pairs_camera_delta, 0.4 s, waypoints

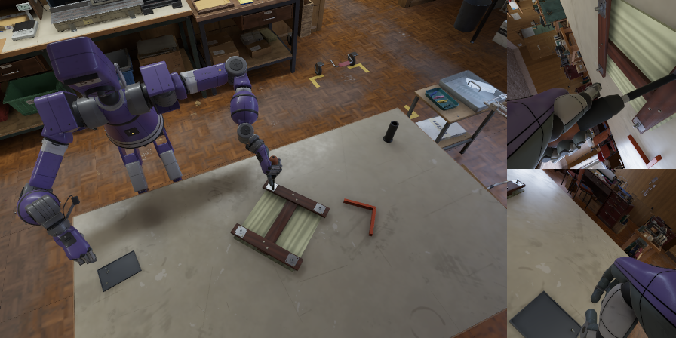R -550 292 1007, 4 61 79, 67 57 -48, 4, tips 18 33 106, 18 61 108, 6 44 74, -10 40 66. L 131 7 1175, 95 28 16, 16 -84 52, 0, tips 65 -96 79, 21 -29 71, 5 -26 64, -11 -25 57. Base. Camera 1119, -5 -61 -79

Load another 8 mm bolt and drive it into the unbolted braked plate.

R: position x=+0 y=+0 z=+0 grip=-1 thumb thumb_x=+0 thumb_y=+0 thumb_z=+0 index index_x=+0 index_y=+0 index_z=+0 middle middle_x=+0 middle_y=+0 middle_z=+0 ring ring_x=+0 ring_y=+1 ring_z=-1 | L: position x=+0 y=+3 z=+4 rotation rx=+0.0 ry=+0.2 rz=-0.1 thumb thumb_x=-1 thumb_y=-1 thumb_z=+1 index index_x=+0 index_y=+0 index_z=-3 middle middle_x=+0 middle_y=-3 middle_z=-3 ring ring_x=+0 ring_y=-2 ring_z=-4 | base forward=+0 left=+0 turn_left=+0.0
